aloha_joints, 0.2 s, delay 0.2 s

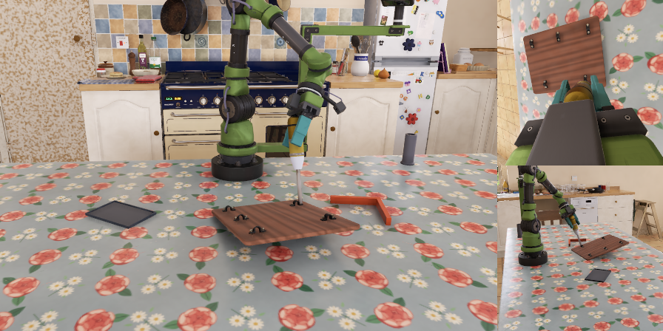R joints -47 -2 0 129 -59 69 132, 284 121 177, 41 -38 -83, -91 -23 -34, 41. Camera 1259 -83 433, -95 9 -31, 9 100 1
[-0.815, -0.027, -0.008, 2.258, -1.037, 1.206, 2.301, 0.43]

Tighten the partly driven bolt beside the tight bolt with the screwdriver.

[-0.836, -0.070, 0.021, 2.366, -1.085, 1.145, 2.485, 0.33]
